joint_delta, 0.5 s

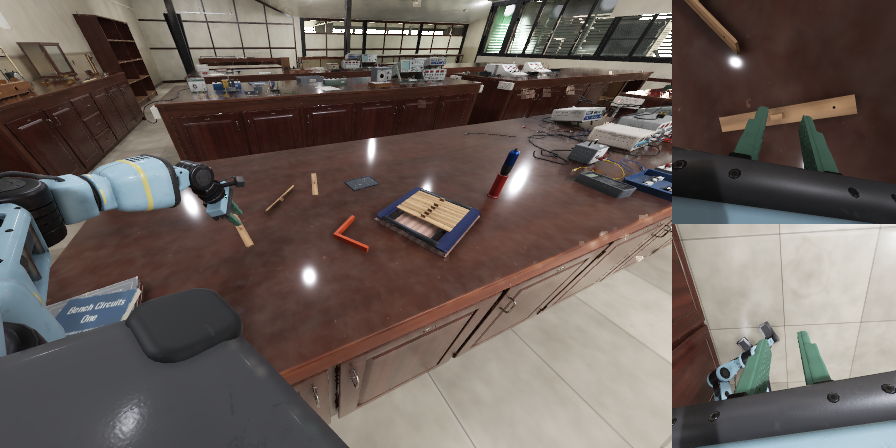R joints 94 104 -66 136 -86 86 -127, 300 -440 156, -1 0 -100, -34 -94 0, 31. L joints 110 89 -96 76 94 -53 -58, 468 695 75, 38 7 -92, -64 -70 -32, 36. Torso joints 380. Base. Head 38 39. Camera 192 53 534, 62 48 -62, 62 -79 0

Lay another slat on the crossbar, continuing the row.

L451440512287786467502500 E499500
